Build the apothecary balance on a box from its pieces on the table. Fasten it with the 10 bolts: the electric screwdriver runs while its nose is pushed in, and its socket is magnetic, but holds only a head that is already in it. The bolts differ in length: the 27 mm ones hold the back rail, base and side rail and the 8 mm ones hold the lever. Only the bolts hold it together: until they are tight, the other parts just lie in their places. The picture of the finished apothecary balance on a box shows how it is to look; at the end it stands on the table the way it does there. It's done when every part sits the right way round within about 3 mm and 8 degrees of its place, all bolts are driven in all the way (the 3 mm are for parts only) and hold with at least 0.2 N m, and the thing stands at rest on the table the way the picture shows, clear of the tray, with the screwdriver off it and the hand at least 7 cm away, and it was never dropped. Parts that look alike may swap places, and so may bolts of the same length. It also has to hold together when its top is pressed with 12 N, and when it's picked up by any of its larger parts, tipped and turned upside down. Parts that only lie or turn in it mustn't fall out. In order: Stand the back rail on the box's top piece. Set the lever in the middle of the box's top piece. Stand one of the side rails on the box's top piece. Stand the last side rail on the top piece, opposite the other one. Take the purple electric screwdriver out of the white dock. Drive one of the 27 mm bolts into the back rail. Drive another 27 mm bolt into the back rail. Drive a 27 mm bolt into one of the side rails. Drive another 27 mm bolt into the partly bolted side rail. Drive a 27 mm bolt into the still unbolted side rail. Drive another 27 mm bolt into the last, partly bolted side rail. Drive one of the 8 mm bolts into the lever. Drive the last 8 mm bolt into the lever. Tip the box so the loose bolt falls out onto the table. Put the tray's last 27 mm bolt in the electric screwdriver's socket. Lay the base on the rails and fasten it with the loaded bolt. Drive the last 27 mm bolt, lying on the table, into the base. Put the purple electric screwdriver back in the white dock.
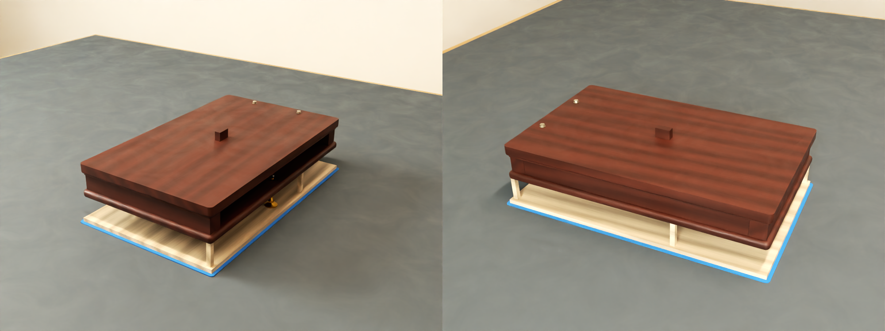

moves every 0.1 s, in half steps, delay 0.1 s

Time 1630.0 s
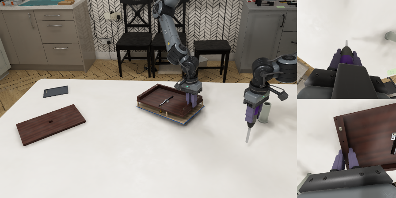C532 R547683518506600495424508565017e515583590 L597660456501600501577499563035e679589482

R496478506493500494500
R497474508493500492500
R494472507493500492500
R491470505493500492500
R489470504493500492500
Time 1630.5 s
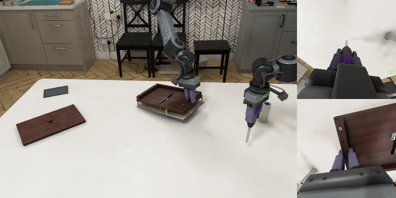C532 R546677519513599489425517564017e512579595 L597660457501600501577499563035e679589482

R491472504493500492500
R491474504493500494500
R491476504493500494500
R491478504496500495500
R491480505496500495500
